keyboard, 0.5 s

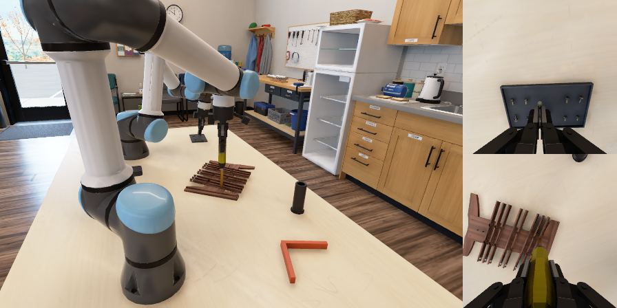R -23 327 904, 0 100 -1, 1 -1 -100, 29. L -184 477 1564, -17 99 -3, 22 0 -98, 2. Camera 521, 1 37 93, 100 -3 0

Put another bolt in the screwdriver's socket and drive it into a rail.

R> x10 L> d20 r40 s63 k8 e12 x2
